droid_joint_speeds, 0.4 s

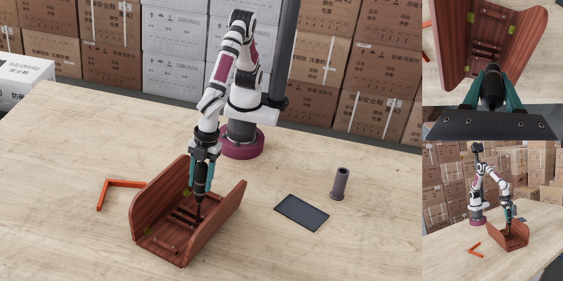R joints 4 28 95 -16 58 -11, 450 -33 176, 13 -2 -99, 14 99 0, 37. Camera 1606 226 1195, -79 -16 -59, -25 97 7

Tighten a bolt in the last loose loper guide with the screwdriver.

[0.00, -0.04, -0.02, -0.02, 0.08, -0.03, 0.66]
